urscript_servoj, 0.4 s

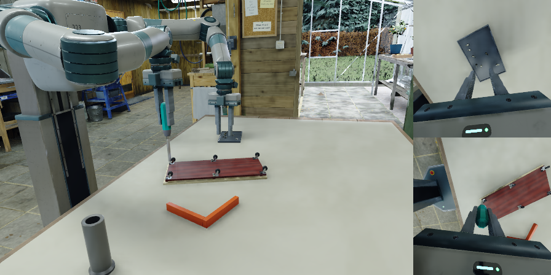R joints 77 27 -83 127 -99 98 26, 440 -67 924, 0 0 -100, 96 -28 0, 28. L joints 93 44 -123 109 -97 58 149, 544 250 796, -1 -5 -100, 99 -12 -1, 42. Torso joints 712. Base. Camera 882 -897 1156, -33 89 -30, 94 33 -5
servoj([1.3498, 0.4649, -1.4530, 2.2249, -1.7233, 1.7057, 0.4532]) # right
rq_move(199) # right
servoj([1.6238, 0.7660, -2.1430, 1.9008, -1.6877, 1.0092, 2.5945]) # left
rq_move(172) # left
set_torso([0.712])
set_base([0.000, 0.000, 0.0000])

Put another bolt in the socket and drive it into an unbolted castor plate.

servoj([1.3507, 0.4649, -1.4519, 2.2253, -1.7217, 1.7061, 0.4535]) # right
rq_move(255) # right
servoj([1.6149, 0.7674, -2.1454, 1.8931, -1.6912, 1.0024, 2.5791]) # left
rq_move(239) # left
set_base([0.000, 0.000, -0.0001])
